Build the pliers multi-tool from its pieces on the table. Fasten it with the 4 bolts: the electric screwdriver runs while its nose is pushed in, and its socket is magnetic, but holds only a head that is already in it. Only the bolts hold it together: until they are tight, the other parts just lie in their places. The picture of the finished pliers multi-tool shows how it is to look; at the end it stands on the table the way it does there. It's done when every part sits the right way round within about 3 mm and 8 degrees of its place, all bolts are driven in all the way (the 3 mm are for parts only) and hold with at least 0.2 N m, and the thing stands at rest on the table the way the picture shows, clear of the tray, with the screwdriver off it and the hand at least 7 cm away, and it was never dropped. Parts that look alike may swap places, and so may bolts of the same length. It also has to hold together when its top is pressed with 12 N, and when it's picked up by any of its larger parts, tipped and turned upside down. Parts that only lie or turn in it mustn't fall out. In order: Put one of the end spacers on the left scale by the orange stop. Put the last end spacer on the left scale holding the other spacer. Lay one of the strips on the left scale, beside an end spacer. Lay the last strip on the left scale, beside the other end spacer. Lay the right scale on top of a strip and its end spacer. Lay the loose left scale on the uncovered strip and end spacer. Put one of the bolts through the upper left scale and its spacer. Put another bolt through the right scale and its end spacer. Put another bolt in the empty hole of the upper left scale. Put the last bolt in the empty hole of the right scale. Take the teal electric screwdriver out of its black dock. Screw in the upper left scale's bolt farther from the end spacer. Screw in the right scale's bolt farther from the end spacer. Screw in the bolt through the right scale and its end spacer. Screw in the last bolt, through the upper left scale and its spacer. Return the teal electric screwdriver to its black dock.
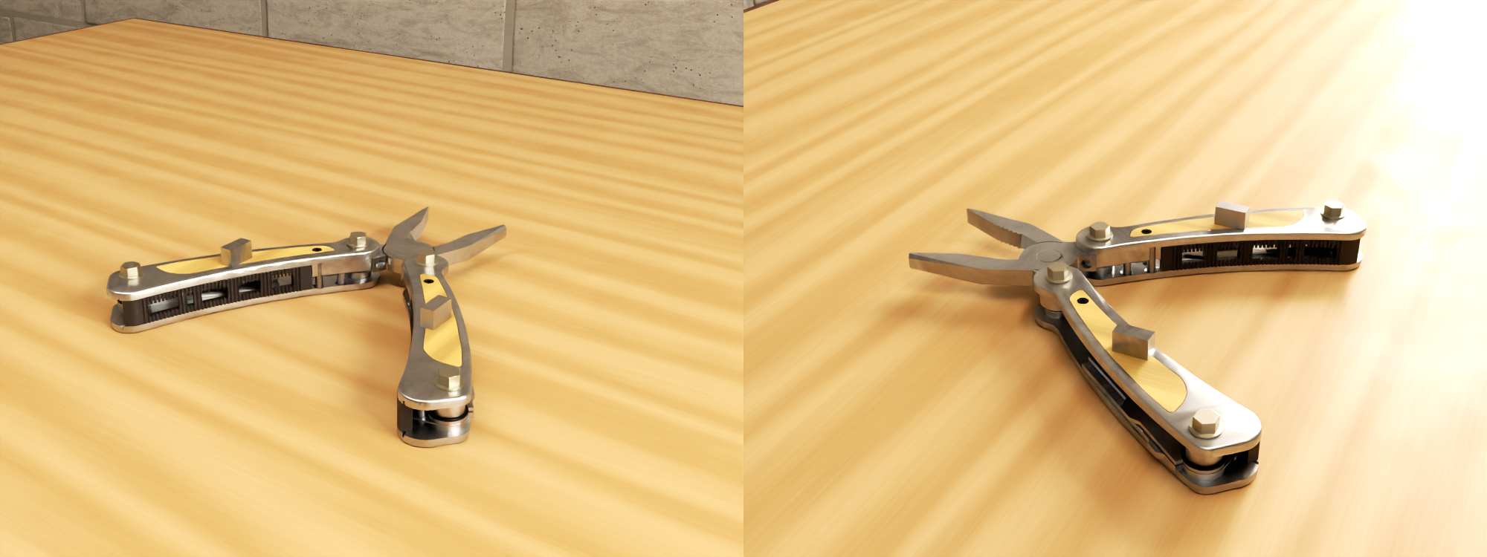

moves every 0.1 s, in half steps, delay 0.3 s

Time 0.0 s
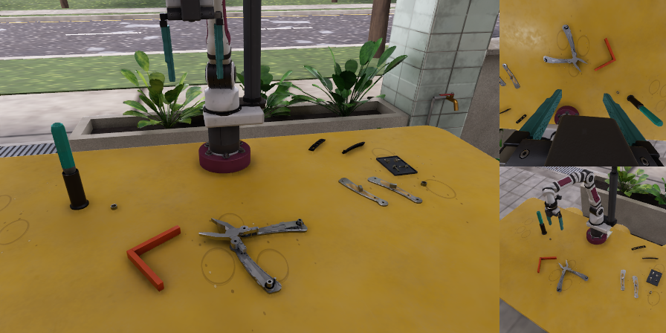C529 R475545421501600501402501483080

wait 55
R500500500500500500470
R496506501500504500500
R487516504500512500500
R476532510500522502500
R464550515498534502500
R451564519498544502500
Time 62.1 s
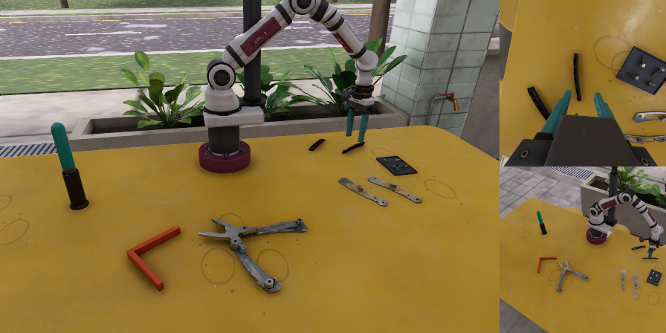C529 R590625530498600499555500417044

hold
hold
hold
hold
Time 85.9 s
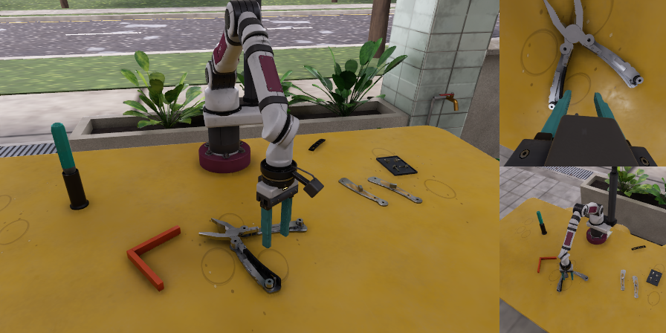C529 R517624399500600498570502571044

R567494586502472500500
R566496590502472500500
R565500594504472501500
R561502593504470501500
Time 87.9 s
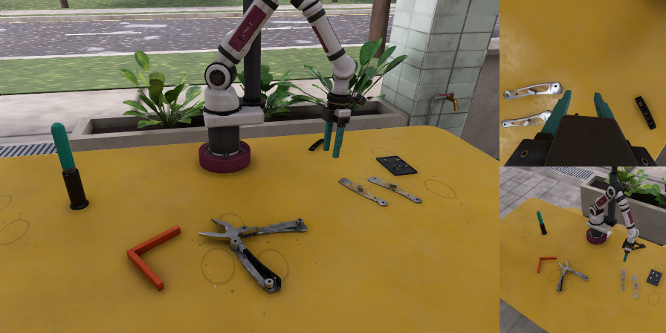C529 R562622497496600495460504591044

R501502608504462503500
R496508605504464503500
R493512600504466503500
R493514588504470503500
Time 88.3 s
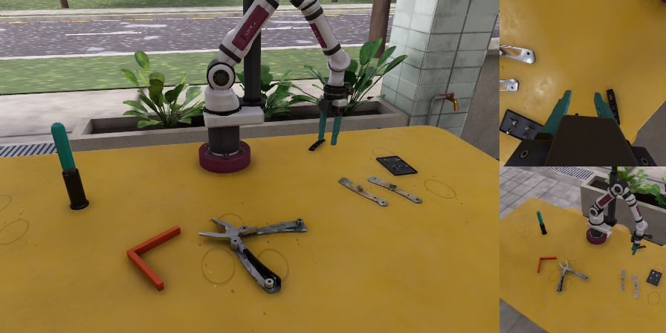C529 R563622520496600493436502577044

R494514574504474501500
R496512554504482501500
R495508536502488500500
R499504518502494500500
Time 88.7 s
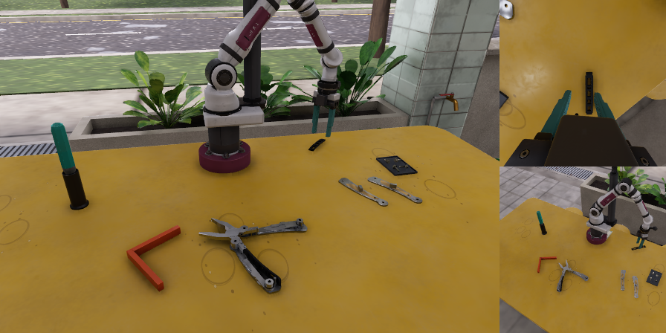C529 R562625538496600493420501561044

R500502508
hold
hold
hold
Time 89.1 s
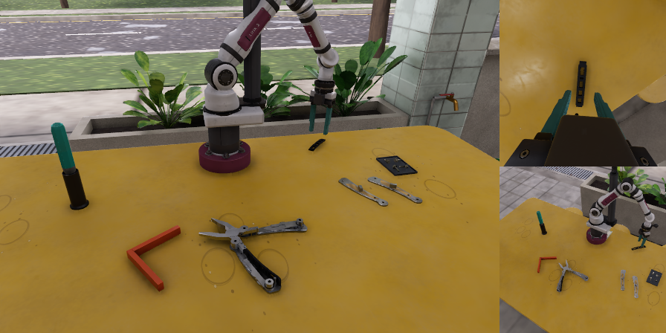C529 R561626543496600493417500556044

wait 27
R500500500500500500473
R500502498
R500504498500500498500
R502510498499500494500
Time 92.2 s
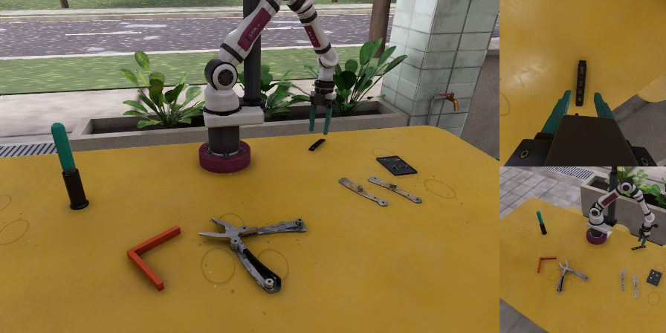C529 R561626543496600494417500556044

R502514498500498490500
R500516498500498490500
R498516498500500488500
R498516498500500488500
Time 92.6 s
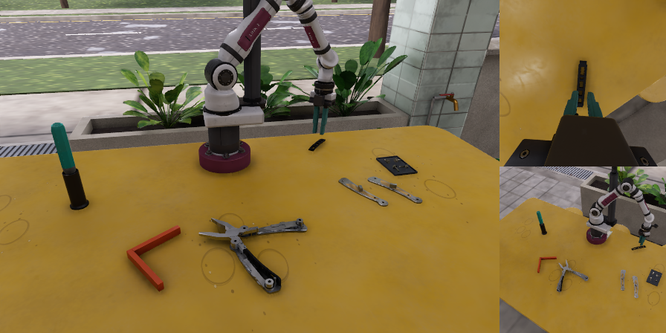C529 R561627543499600493417503556017

R498518498502498488500
R500518500502498492500
R500516502501500494500
R500512502
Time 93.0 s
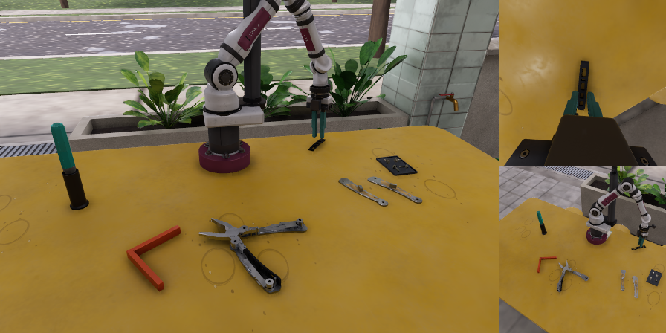C529 R561631542507600494417509555017

R500508498
R500508498
R500508500
R500508500
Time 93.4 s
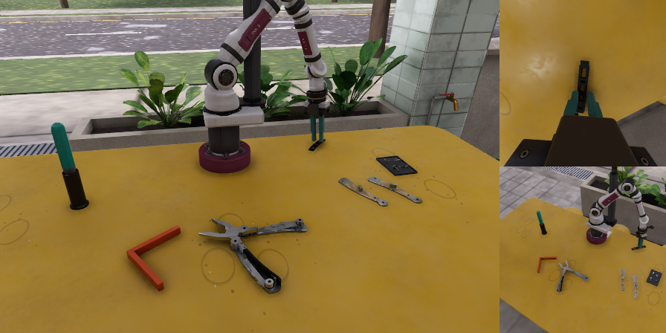C529 R561634542511599494418512555017

R500506500
hold
hold
hold
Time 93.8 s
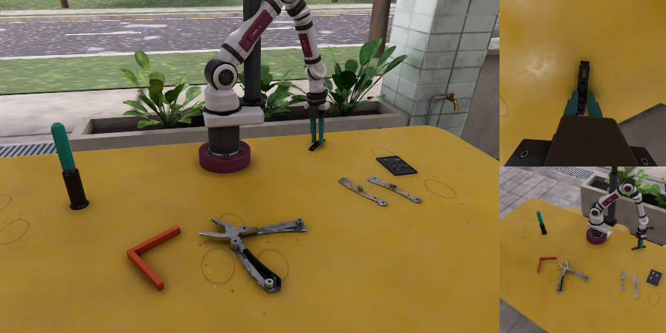C529 R561635542511599494418512555017

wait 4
R502504498
R504504499
R505504497
hold
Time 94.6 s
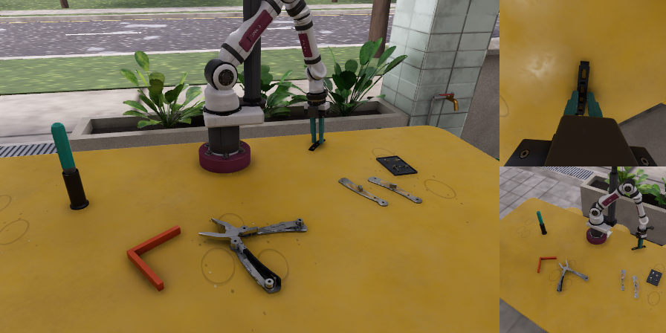C529 R561635542511599494418512555017

R502504498
R502502498
R502502498500500500493
hold
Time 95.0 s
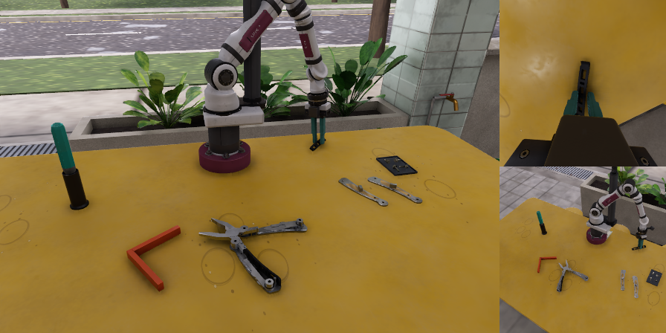C529 R562636542511599494418512555017

R498502500500500500495
hold
hold
hold
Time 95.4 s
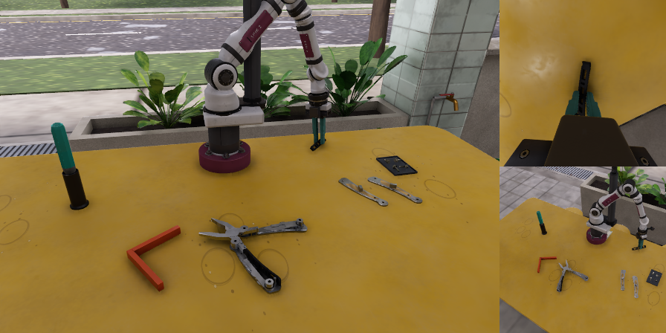C529 R563635541511599494418513555012

R498504500
R500504500
R502502498500500502504
R502500498
R502498498
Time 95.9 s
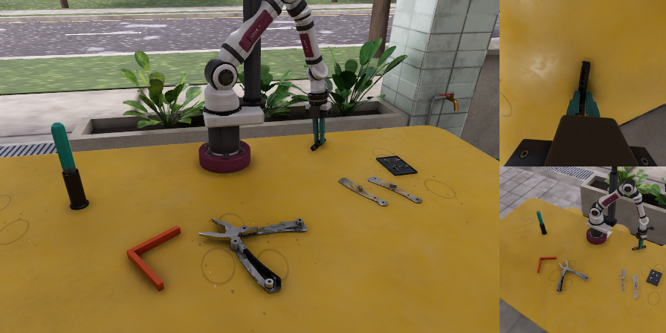C529 R563635541512599494418513555010

R502496498500500500503
R504496499
R502496498
hold
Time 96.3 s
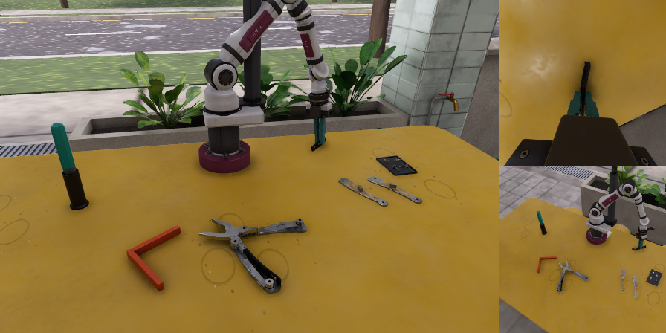C529 R563635541511599494417512555008

hold
R500500500500500500495
hold
R500500500500500500497
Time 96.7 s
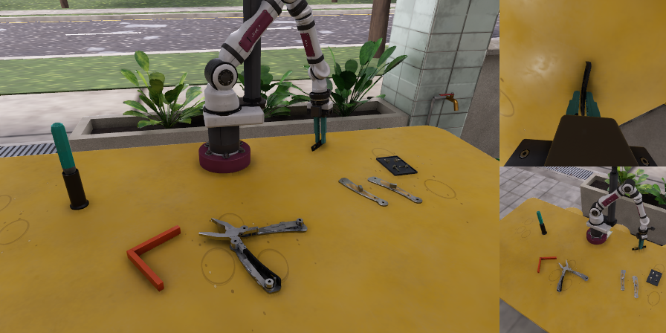C529 R564635541511599494418512555011

hold
hold
R500502500
R500504500
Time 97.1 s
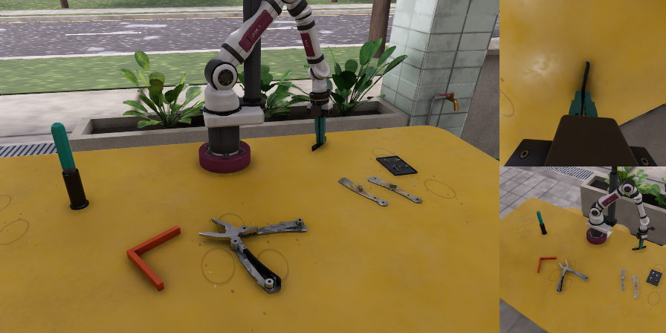C529 R564635541511599494418513555005

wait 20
R500498498
R503492496
R508482489500494500500
R518474479500488500500
R531466465500480502500
R544462452498474502500
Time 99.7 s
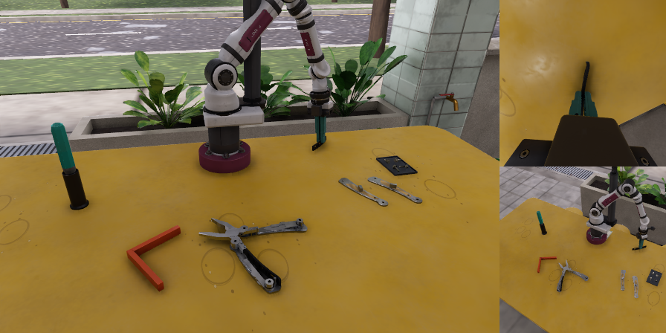C529 R564633540511599494417512554005

R553464437498466502500
R553468425498462502500
R549476414496460501500
R544486409496458501500
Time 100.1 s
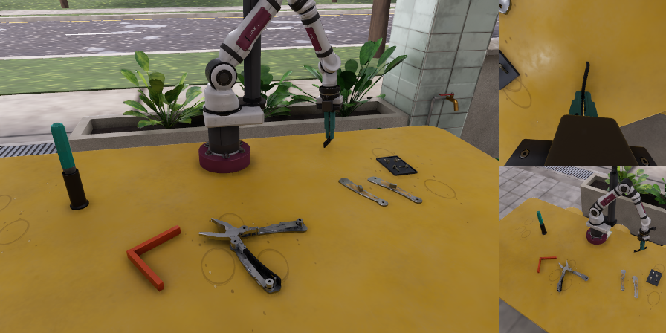C529 R573625530511599497408511538005

R537492405496458501500
R529492402496458501500
R522494398496458501500
R516498395496458501500
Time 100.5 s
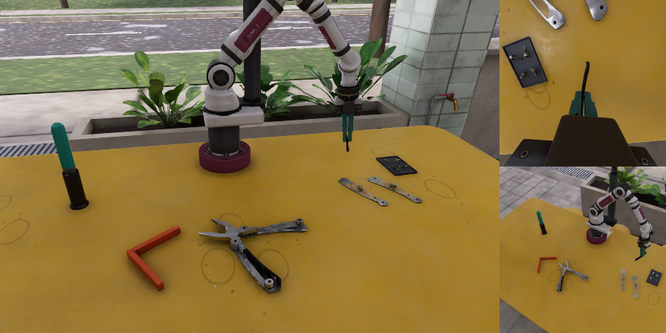C529 R582622512510599499401510509005

R509502392496460501500
R503504391496460501500
R493500391495460503500
R482494395495460503500
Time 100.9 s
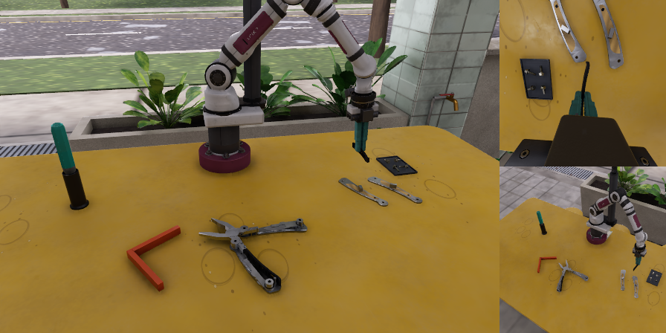C529 R586621490509600501403509479005

R471496397495460503500
R463498397495458503500
R456502402495458503500
R449506406495460503500
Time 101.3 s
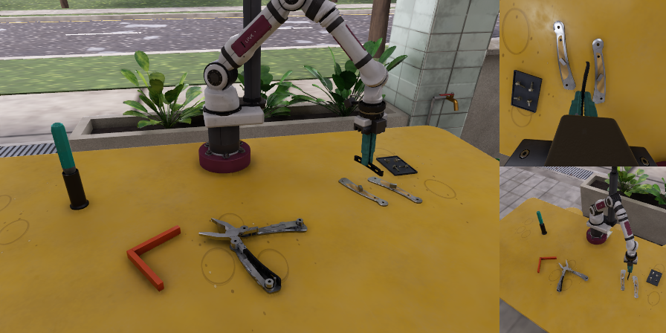C529 R583620468508600502413508451005

R442504411495460503500
R435502416497460504500
R430502421497460504500
R427506427497460504500
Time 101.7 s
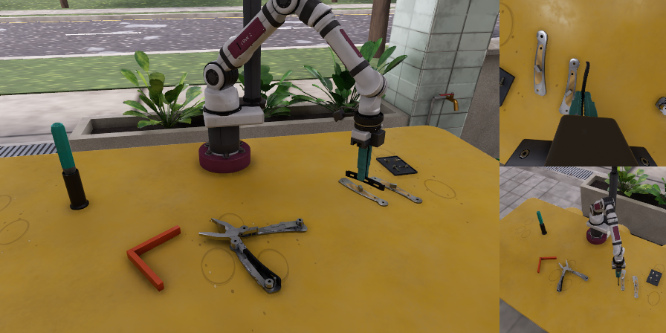C529 R572621449506600503431506428005

R421508434495458503500
R415508436495458505500
R409506443497458506500
R405506453497458506500
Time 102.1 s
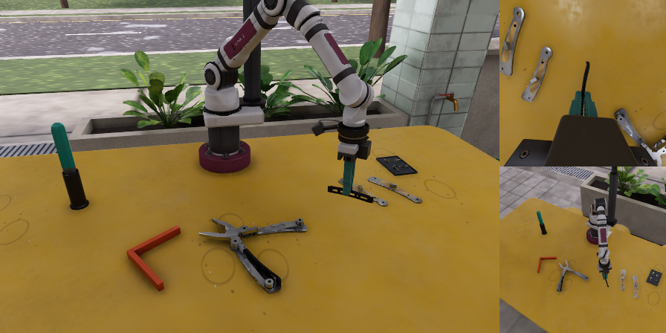C529 R557621433505600503455505411005

R402508460497458504500
R400514468497460506500
R407518476497462506500
R418520480497466506500
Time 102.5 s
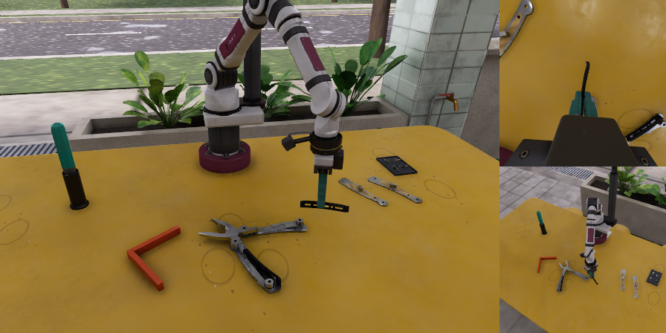C529 R537623423503600502484502401005

R438518486497474504500
R457514492499482504500
R476508495
R490502498
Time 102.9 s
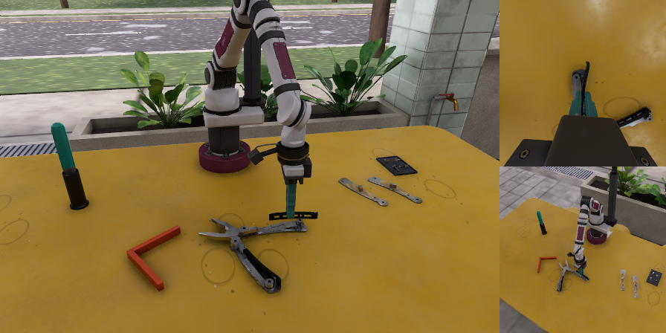C529 R521626419501600501508501400005

hold
hold
hold
hold
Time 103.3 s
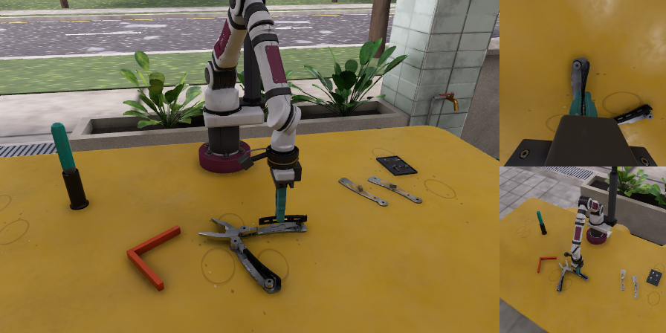C529 R517627418499600501512501401005

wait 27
R500504500
R500510500
R500512500
R500512500
R500512500
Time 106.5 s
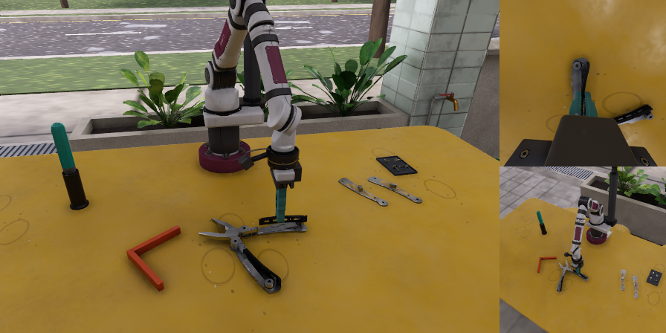C529 R517628418499600501511501401005

R500514500
R500514500498500500500
R500512500
R500510500
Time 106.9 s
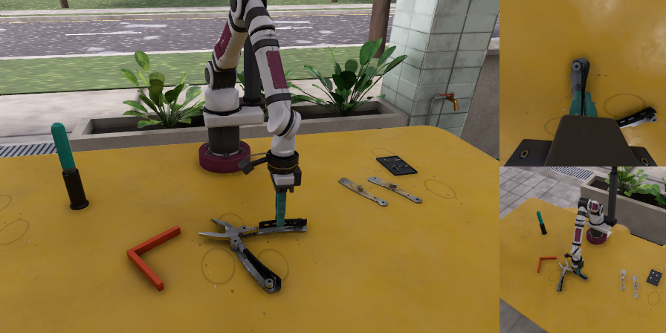C529 R517631418499600501511501401005

R500508498
R500506498
R500504500
R500504500
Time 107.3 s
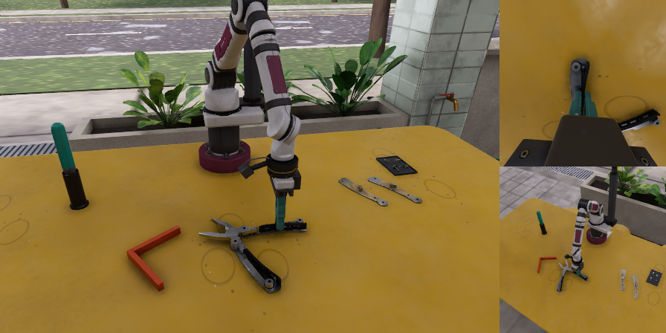C529 R517633418499600500511500401005

hold
R498500498
hold
R498502498
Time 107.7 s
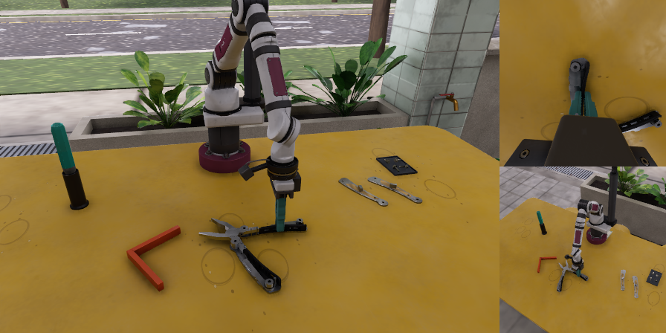C529 R517634418499600500511500401005

R500502500
hold
hold
hold
hold
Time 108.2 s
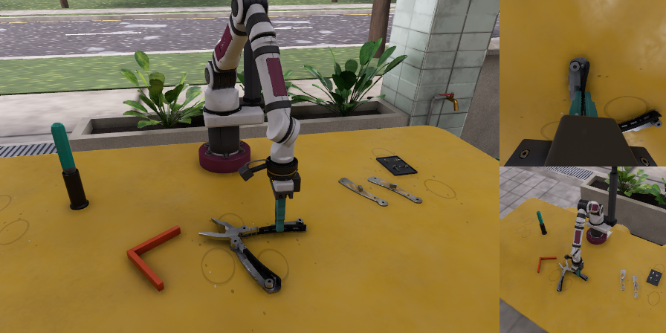C529 R517634418499600500512500401005

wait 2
R498502502
R497500504
R497500506
hold
R500502502
R500502500
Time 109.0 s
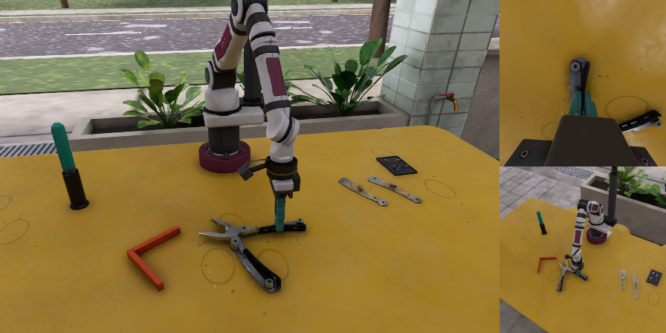C529 R517634418500600499512499401005

R500502498
hold
hold
hold
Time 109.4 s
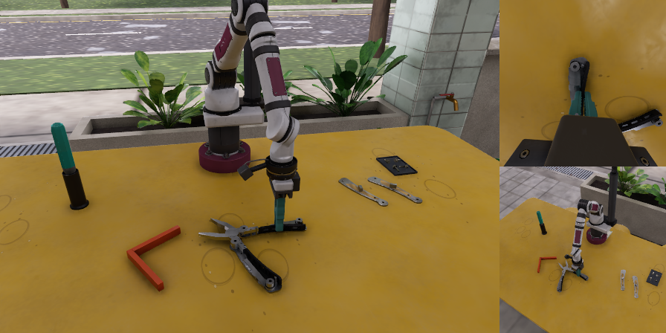C529 R517634418499600500512500401005

hold
hold
hold
R500502498500500500514
R500502498500500500508
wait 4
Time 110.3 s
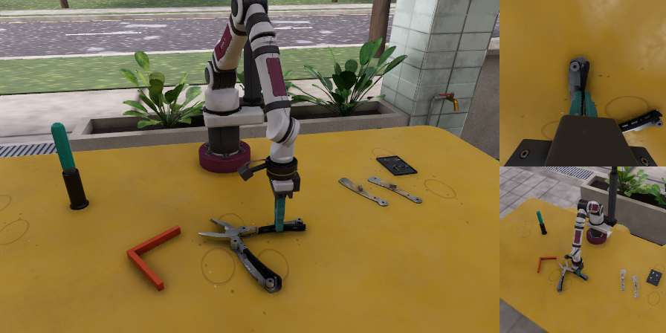C529 R517634418499600501512501401013

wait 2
R500496502500500500517
R500486500
R500478500
R500476500
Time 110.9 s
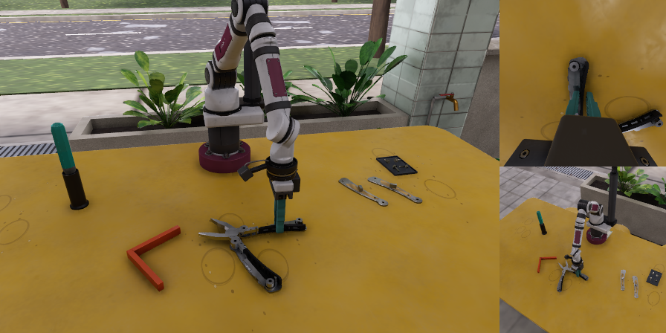C529 R517634418499600500512500401013

R500478500
R500486500
hold
hold
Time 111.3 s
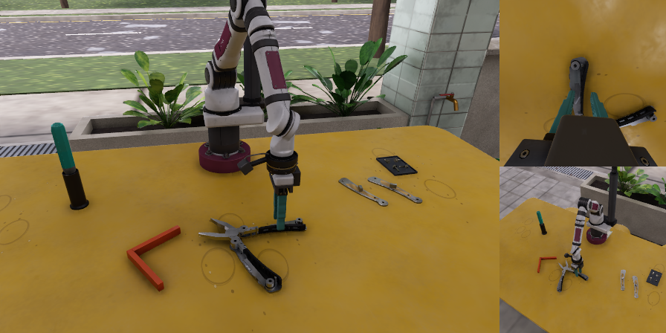C529 R517629418499600500512500401030

R500500500
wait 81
R502498502500498500504
R509494508500492500500
R521490516500486500500
R537484532500474500500
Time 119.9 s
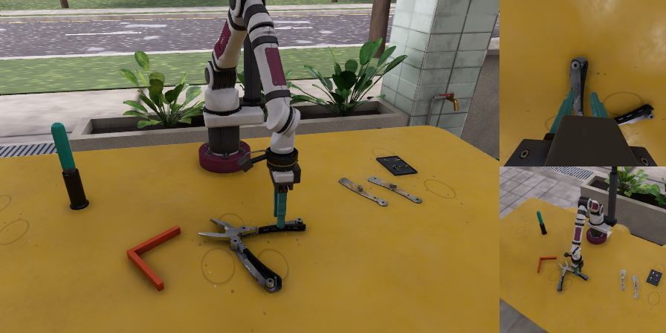C529 R517628418499600500512500401030

R552478545500462500500
R569478554500452500500
R580480560502446500500
R585486566502442498500
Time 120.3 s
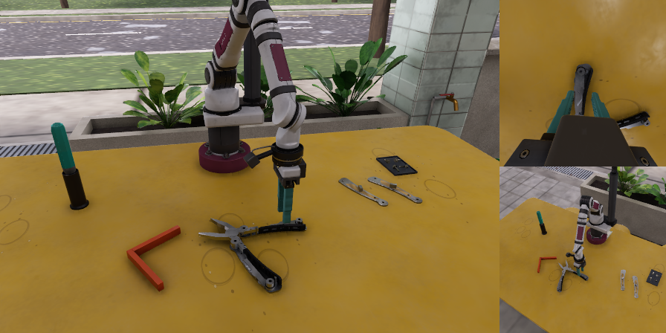C529 R523626423499600500526500403034

R586492570502440498500
R582498569502440498500
R581500565502440498500
R581502563502440498500
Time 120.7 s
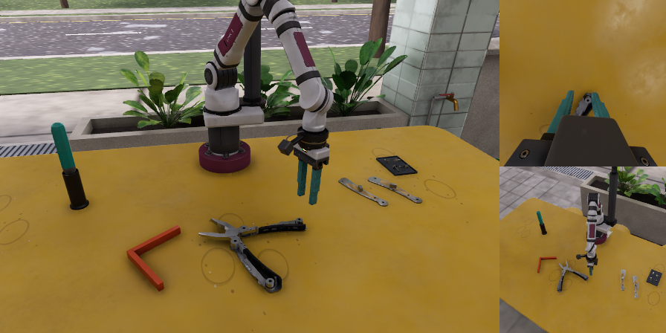C529 R539622436499600499561500421034

R583502565502440498500
R583504565503442496500
R578508562503444496500
R569512554502452498500
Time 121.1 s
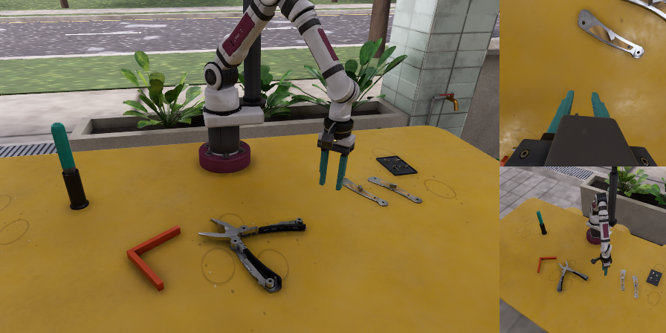C529 R556622449498600499589501454034

R557514544500460498500
R541514530500472498500
R527512520500482498500
R515506509
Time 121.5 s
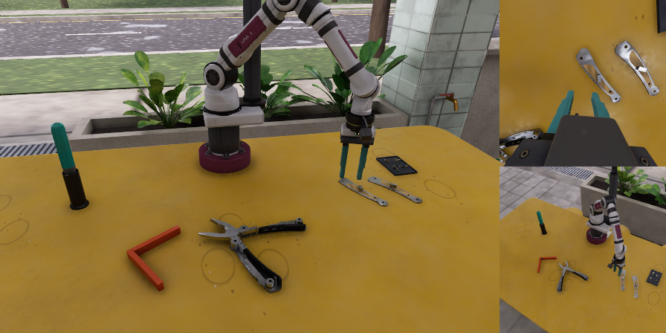C529 R571624461498600499599501489034

hold
R500500500502500498500
hold
hold
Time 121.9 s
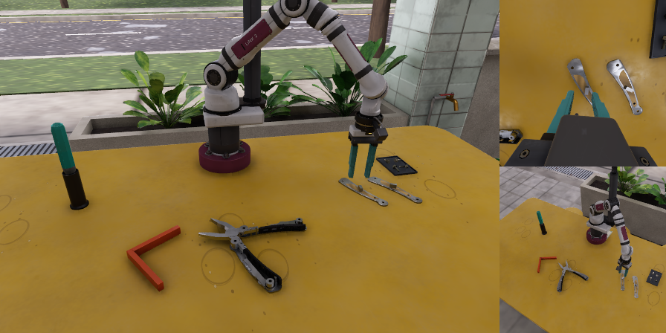C529 R576626465499600499600501501034

hold
hold
hold
hold
hold
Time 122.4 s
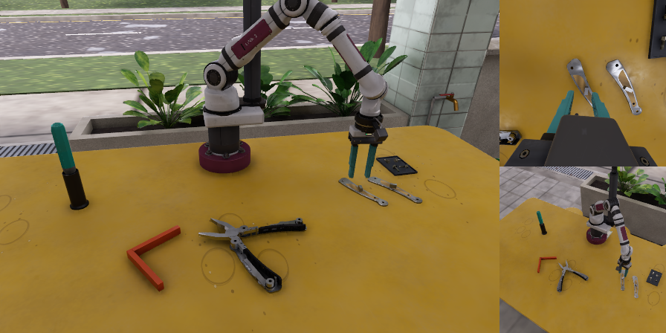C529 R576626465500600500600500501034

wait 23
R500502498500500500488
R503506496
R505512497
R505518497498498500500
R504522499
R506524499
R506524499
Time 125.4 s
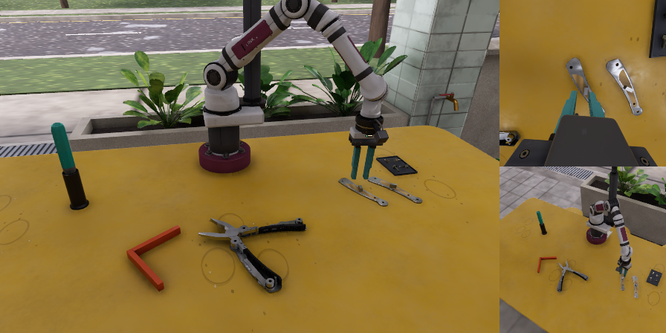C529 R576628464500600500600500501022

R504524499
R502520498
R502514498
R500508498
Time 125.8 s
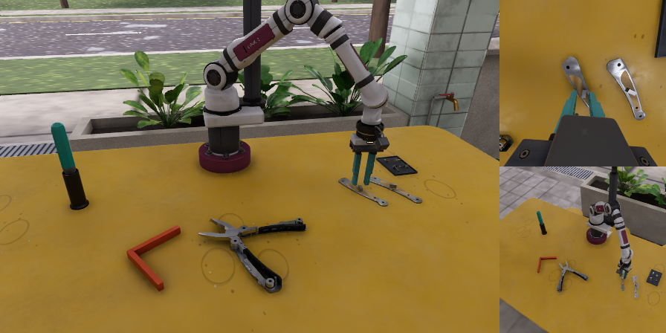C529 R577633464500600499600500501022

R500504498
hold
hold
R500500500500500500478
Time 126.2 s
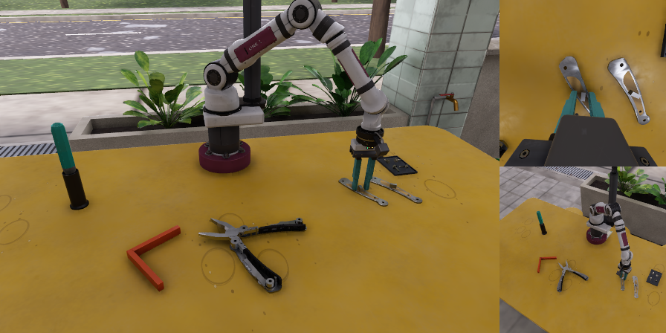C529 R578635463500600499600500501022

hold
hold
hold
hold
hold
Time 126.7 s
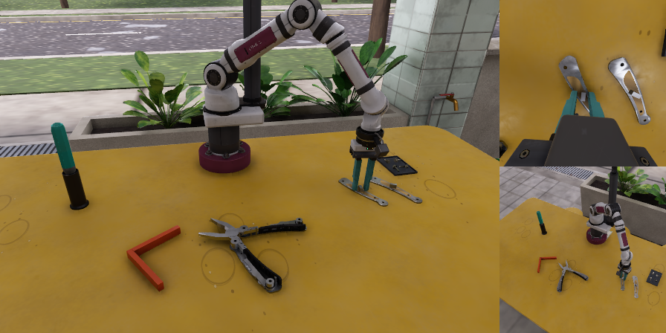C529 R578636463500600499600500501008

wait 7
R500498500
R500494500
R498486500500502500500
R489476492500510500500
R477468483502520500500
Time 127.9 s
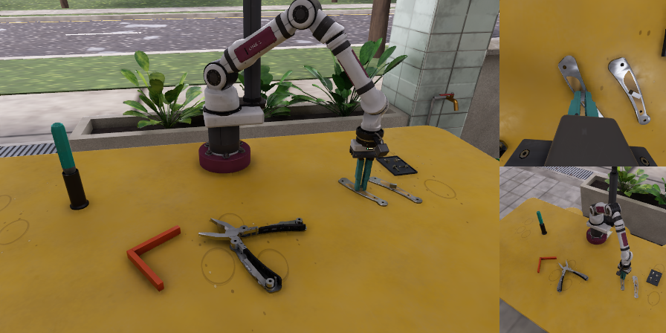C529 R578635463500600499600500501007

R456462473502536500500
R440460464500548500500
R429462458500560502500
R421468454500568502500
